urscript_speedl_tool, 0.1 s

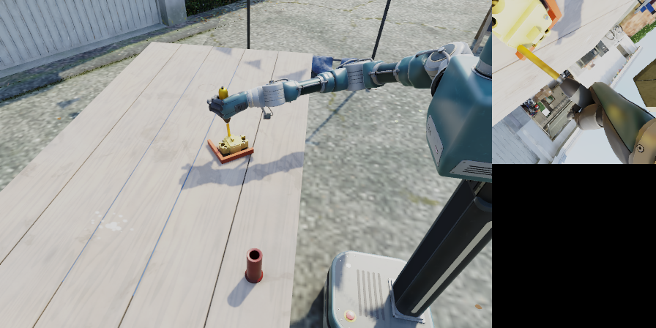R -128 592 940, -84 0 54, -52 28 -81, 0, tips 10 51 119, 20 37 118, 6 40 73, -10 40 71, -23 38 68. Base. Camera 1538, 0 69 73, 100 1 0

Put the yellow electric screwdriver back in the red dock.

speedl(in_tool([-0.018, 0.072, -0.038, 0.07, -0.25, -0.56]), a=5)
rq_move(254)
set_thumb([0.000, 0.000, 0.000])
set_index([0.000, 0.000, 0.000])
set_middle([0.000, 0.000, 0.000])
set_ring([0.000, 0.000, 0.000])
set_little([0.000, 0.000, 0.000])
set_base([0.000, 0.000, 0.00])
